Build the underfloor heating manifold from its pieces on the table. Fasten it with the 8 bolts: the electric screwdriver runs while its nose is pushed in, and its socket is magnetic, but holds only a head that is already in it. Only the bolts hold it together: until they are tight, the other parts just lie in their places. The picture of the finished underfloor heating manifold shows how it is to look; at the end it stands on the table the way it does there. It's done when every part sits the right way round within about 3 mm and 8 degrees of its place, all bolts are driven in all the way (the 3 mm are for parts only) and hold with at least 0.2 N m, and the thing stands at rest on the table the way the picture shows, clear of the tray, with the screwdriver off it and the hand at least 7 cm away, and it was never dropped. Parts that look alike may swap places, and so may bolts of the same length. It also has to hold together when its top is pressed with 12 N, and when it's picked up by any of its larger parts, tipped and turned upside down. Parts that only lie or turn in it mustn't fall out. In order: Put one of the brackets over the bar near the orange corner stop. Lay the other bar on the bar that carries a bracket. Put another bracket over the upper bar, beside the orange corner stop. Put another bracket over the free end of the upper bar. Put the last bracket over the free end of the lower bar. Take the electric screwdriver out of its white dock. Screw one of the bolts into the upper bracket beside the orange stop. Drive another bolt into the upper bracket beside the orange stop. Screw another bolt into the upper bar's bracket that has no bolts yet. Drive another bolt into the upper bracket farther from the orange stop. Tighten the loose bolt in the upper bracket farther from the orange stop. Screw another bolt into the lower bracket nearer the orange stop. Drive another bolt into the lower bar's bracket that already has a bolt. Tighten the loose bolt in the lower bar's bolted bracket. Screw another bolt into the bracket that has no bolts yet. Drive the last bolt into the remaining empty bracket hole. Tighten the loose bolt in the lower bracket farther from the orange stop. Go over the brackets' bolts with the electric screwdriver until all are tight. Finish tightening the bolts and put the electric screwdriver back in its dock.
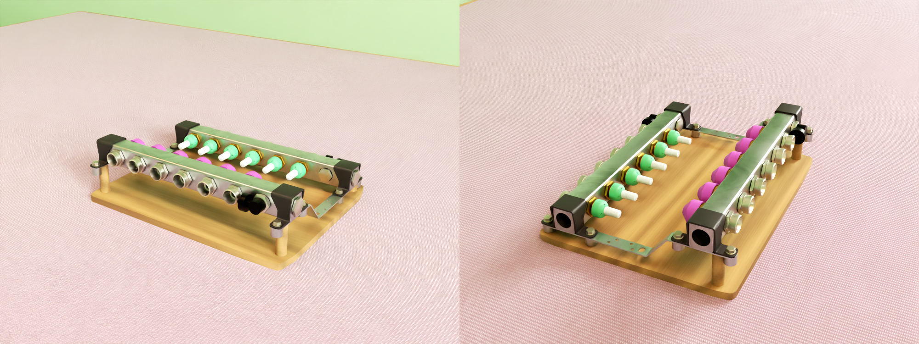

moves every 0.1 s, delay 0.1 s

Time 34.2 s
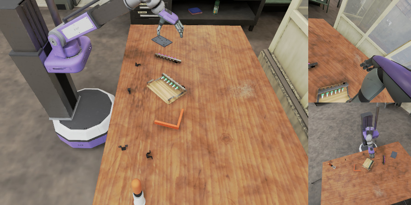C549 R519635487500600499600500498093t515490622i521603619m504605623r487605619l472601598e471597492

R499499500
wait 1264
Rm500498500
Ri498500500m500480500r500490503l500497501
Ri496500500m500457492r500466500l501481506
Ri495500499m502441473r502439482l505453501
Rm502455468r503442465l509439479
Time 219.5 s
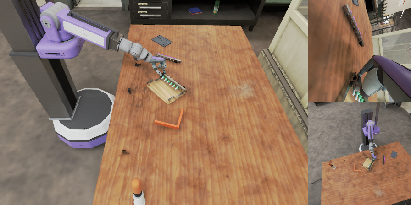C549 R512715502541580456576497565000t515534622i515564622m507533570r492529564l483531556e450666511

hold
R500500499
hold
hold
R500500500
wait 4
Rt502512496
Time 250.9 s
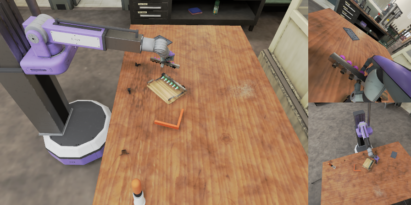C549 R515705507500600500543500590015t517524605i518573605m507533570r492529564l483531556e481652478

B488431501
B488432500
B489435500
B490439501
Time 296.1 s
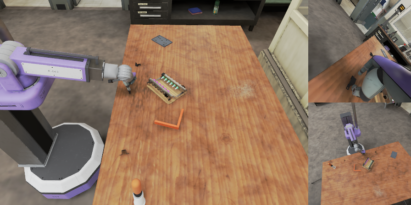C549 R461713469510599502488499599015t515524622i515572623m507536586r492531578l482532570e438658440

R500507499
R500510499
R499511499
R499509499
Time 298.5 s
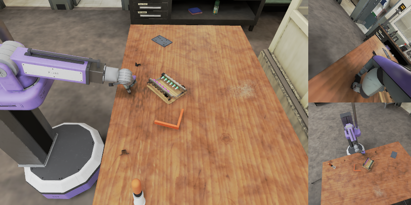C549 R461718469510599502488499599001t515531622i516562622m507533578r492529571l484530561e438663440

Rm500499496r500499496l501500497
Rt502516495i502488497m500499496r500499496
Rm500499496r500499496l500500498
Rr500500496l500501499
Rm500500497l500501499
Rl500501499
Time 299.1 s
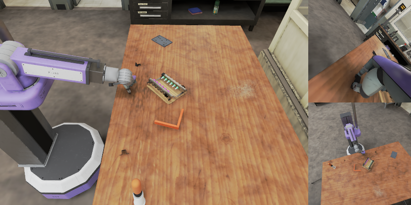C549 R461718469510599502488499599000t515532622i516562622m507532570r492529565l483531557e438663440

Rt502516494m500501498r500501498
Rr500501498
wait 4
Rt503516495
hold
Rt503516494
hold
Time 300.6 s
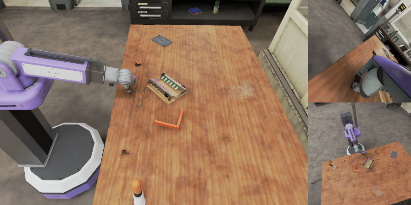C549 R461718469510599502488499599000t516532622i516562622m507532570r492529564l483531556e438662440

R505481498500502500500i501488497
R511476495500505500500
R522476491500510500500
R533479487500515500500
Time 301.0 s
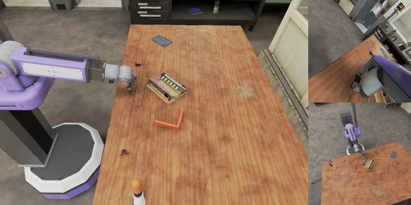C549 R464711468510599501493499600000t516532622i516562622m507532570r492529564l483531556e441655438

R539483486500518499500
R540485485500519499500
R538488486500519499500
R537490487500518499500
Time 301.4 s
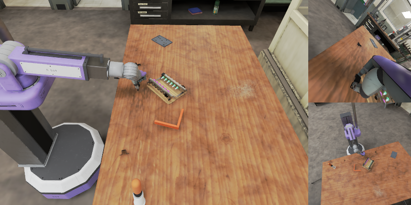C549 R480704462510599499518499598000t516532622i516562622m507532570r492529564l483531556e450651435

R538492487500519499500
R539492487500519499500
R540492487500519499500
R540492486500518499500
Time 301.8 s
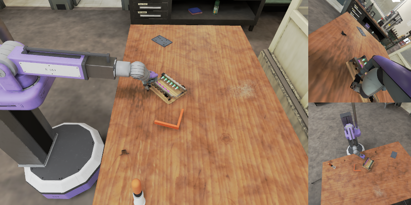C549 R498700457509599496546499589000t516532622i516562622m507532570r492529564l483531556e459648433

R539494486500518499500
R540495485500519499500t501516494
R539497485500519499500
R537500485500518499500
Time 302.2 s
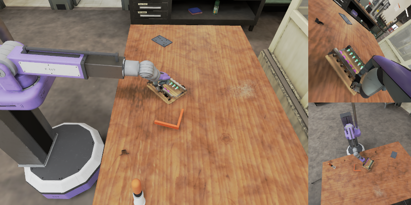C549 R515698451508599494567499574000t516532622i516562622m507532570r492529564l483531556e470647431

R529505489500514499500
R521509492499510499500
R510511496
R503510499
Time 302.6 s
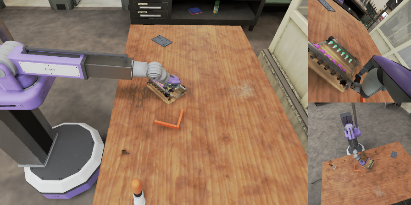C549 R524701448508599492577499564000t516532622i516562622m507532570r492529564l483531556e476650431

R499505500
hold
hold
hold
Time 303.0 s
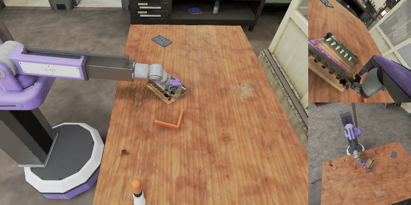C549 R524703448508599492577499564000t516532622i516562622m507532570r492529564l483531556e476651432

hold
hold
hold
hold
hold
hold
hold
hold
hold
hold
hold
hold
Rt502517494
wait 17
Rt501517494
hold
hold
Rt502517494
hold
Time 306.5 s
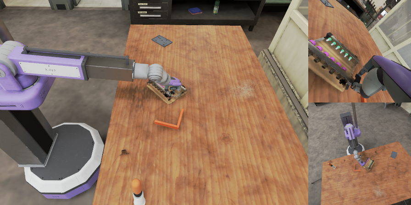C549 R524703448508599492577499564000t515532622i516562622m507532570r492529564l483531556e476651432

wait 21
R499501500
R498503500501498501500i502489497
R498505500
R499505500i502488497
R499505500500499500500i502486497
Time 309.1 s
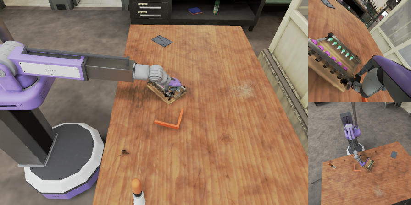C549 R524705448507599493576499565000t515533622i516564622m507532570r492529564l483531556e476653431

R499505500
R499506500i502485496
R500505500
R500505500
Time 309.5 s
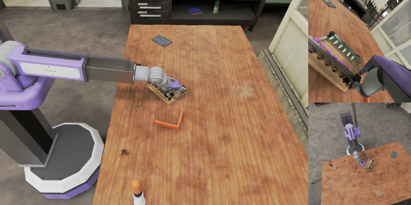C549 R524708448507599493576499566000t515534622i516564622m507532570r492529564l483531556e477655431

R500505500i502486497
R499505500
R499504500i502485496
hold
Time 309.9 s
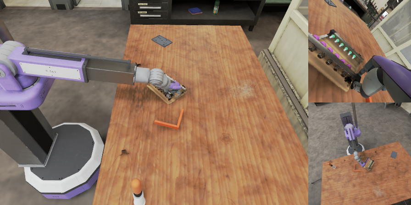C549 R524710448507599493576499565000t515533622i516563622m507532570r492529564l483531556e477657431

hold
R499499499t503515494i502486497
hold
hold
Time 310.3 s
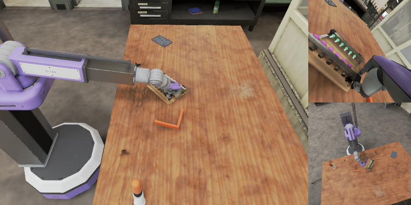C549 R524710448507599493576499565000t516534622i516564623m507532570r492529564l483531556e477657431

hold
Rt502515494
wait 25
Rt501515495
hold
hold
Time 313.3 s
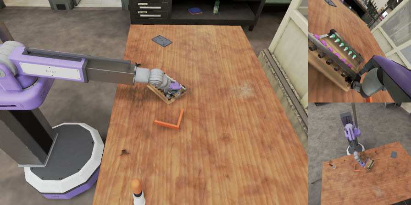C549 R524710448507599493576499565000t516533622i516563622m507532570r492529564l483531556e477657431

hold
Rt502515494
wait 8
R499500499
hold
R499500498
hold
hold
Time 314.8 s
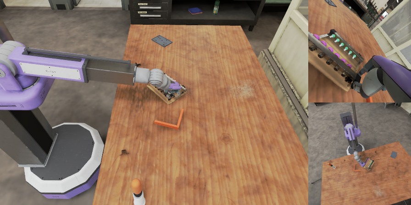C549 R524710448507599493576499565000t516533622i516563622m507532570r492529564l483531556e477657431

hold
hold
hold
hold
hold
hold
hold
hold
hold
hold
hold
hold
hold
hold
hold
hold
hold
hold
hold
hold
hold
Rt503515495
hold
hold
hold
hold
hold
hold
hold
hold
hold
hold
Rt502515495
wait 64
Rt502514495
Rt501507498i500494499
Rt500499500i500501500r500501500
R499500499501500501500r500501500
Rr500499500
Rt500499500i500501500r500499500
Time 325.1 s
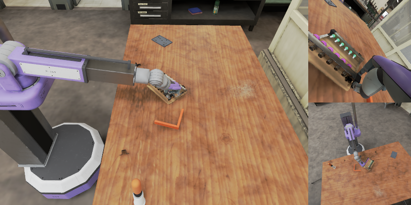C549 R524710448506600494576499566002t516532622i516565623m507532570r493529565l483531556e477657431

Rt500498500
Rt500494500i499504500m500500502r500500501l500500501
Rt500493500i499506500m500500506r499500503l500500506
Ri499504500m500502511r499502509l500500505
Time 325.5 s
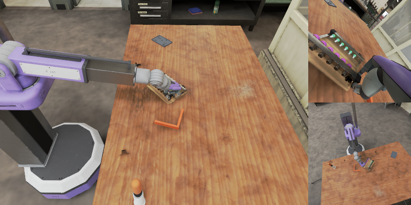C549 R524710448506600494576499565009t516527622i515569623m507532572r492529566l483531558e477657431

Rt500498500m500502507l499501509
Rm500501504r500501505l500500504
Rm500501503r500501505l499501507
Rr500501503l500501502
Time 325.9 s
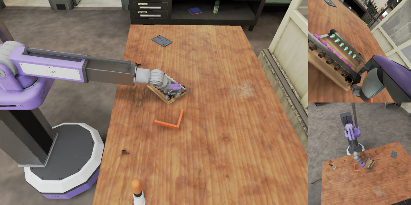C549 R524710448506600494576499565013t516525622i515571623m507534580r492530575l482531566e477657431

R499497499m499501503r499501503l500501505
R499493499m499501503
R498487500500501500500m500501503l500501502
R496480505500502500500m500501503l500501501
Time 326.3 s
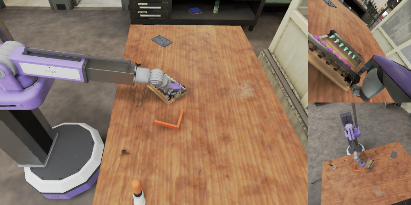C549 R524708448506600494576499565014t516525622i515571623m506535584r491531578l482532570e477655431

R492476513502505500500m500501503
R484481526504510500500
R477488537506514501500t499499500
R474493543507516501500
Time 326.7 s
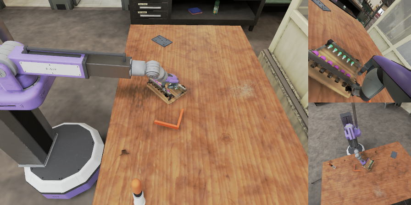C549 R518701458505600498584497555014t515524622i515571623m506536587r491532578l482533570e469649439

R474496543508517501500i500501500
R473498542508517501500
R472500542508516501500
R471502542507516501500
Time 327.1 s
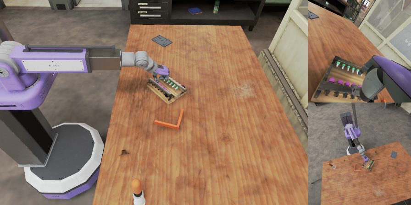C549 R507700476505600508594493533015t515524622i515571623m506536587r491532578l482533570e455650455

R470504542507517501500
R471504541508517501500
R472503540508517501500
R471503540508517501500
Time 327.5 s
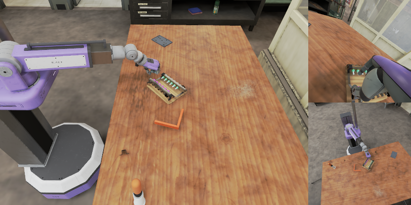C549 R496702494506598517599492509015t515524622i515571623m506536587r491532578l482533570e441652471

R470503540508517501500
R469502541508517501500
R470502541507517501500
R470503541508517501500
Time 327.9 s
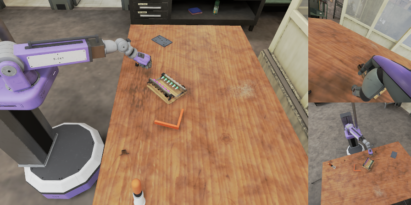C549 R482703513511596525598493481015t515524622i515571623m506536587r491532578l482533570e428654487

R470505540508517502500
R469507539508517502500
R472510536507516501500
R478515528505512501500
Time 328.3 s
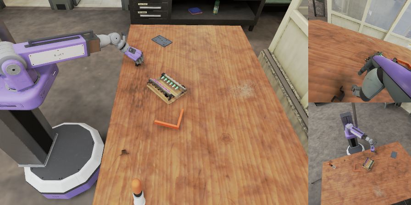C549 R471706527516594532592497461015t515524622i515571623m506536587r491532578l482533570e417657503

R486517519504508501500
R493515509
R498511502
hold
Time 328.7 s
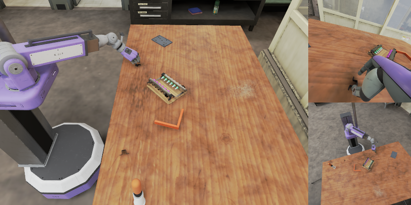C549 R468712533518592534589499454015t515524622i515571623m506536587r491532578l482533570e414662508

hold
hold
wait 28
R500502500
R501506500
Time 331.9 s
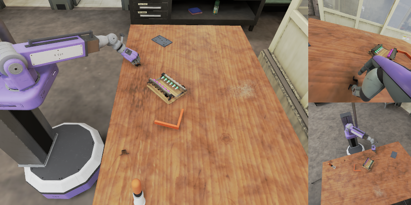C549 R468713532518593534589500454015t515524622i515571623m506536587r491532578l482533570e414663508

R501510500
R500512499
R499510499
R499507499
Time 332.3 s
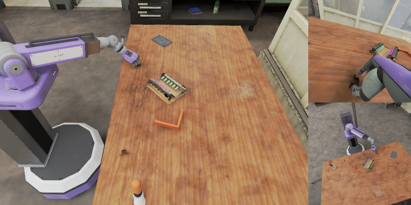C549 R468717533517593534589500454015t515524622i515571623m506536587r491532578l482533570e415666508

R500504499
hold
hold
Rt500502500
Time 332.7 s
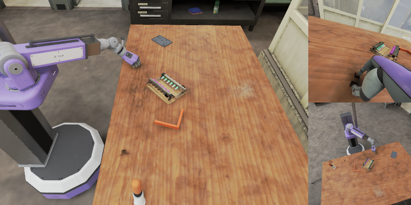C549 R468719533518593534589500454015t515524622i515571623m506536587r491532578l482533570e415667508

Rt500505500i500497500
Rt500505500
Rt500505500i500497500
Rt500504500i500497500
Rt500504500i500497500
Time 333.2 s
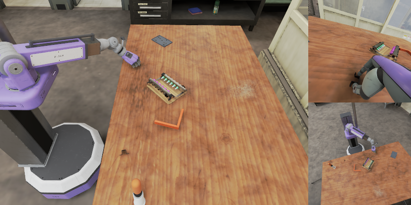C549 R468719533518593534589500454007t515530622i515568623m506536587r491532578l482533570e415667508

Rt500504500i500496500
Rt500504500i500496499
Rt500499500i501495499
Rt501504498m500500499
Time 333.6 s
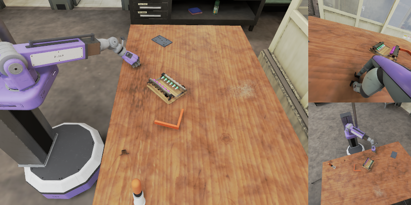C549 R468719533518593534589500454004t515532622i515565622m506536587r491532578l482533570e415667508

Rt501510496i501491498m500499496r501499496l501499498
Rt502516495i502488498m500498496l502499496
Rt502514495m500498496r500499496
Rt501512496i502487497m500498496r500499496l502499496
